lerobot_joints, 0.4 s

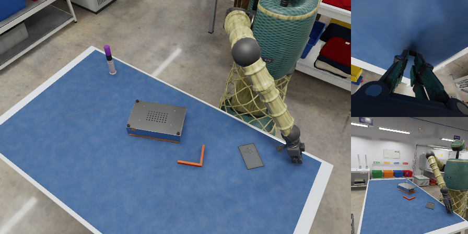R joints 115 -9 41 101 127 12 -15, 598 280 798, -1 43 -90, -100 -1 1, 16. Torso joints 643. Base. Camera 1462 -102 2132, -56 -20 -81, -32 95 -1
{"j1.pos": 114.8, "j2.pos": -8.7, "j3.pos": 40.8, "j4.pos": 101.4, "j5.pos": 127.4, "j6.pos": 11.7, "j7.pos": -15.3, "grip.pos": 14, "t1.pos": 642.8, "forward.pos": 0.0, "left.pos": 0.0, "turn_left.pos": 0.0}

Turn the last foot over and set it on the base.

{"j1.pos": 115.2, "j2.pos": -17.0, "j3.pos": 42.9, "j4.pos": 92.7, "j5.pos": 126.6, "j6.pos": 35.9, "j7.pos": -8.8, "grip.pos": 8, "t1.pos": 641.3, "forward.pos": 0.0, "left.pos": 0.0, "turn_left.pos": 0.0}
